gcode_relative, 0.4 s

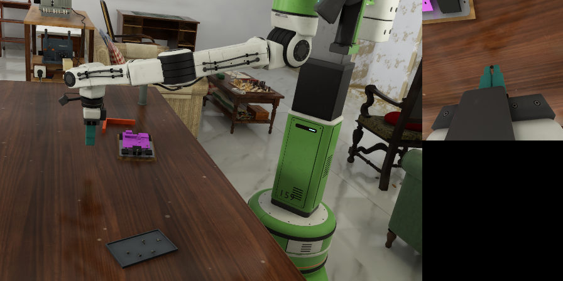R 672 -485 81, 1 -1 -100, 61 79 0, 6. Base. Camera 1533 517 629, -79 -49 -36, -56 82 13

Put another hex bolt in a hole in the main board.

G91 G1 X-89.4 Y-4.0 Z-9.1 A5.1 B6.7 C-3.1 S0.1
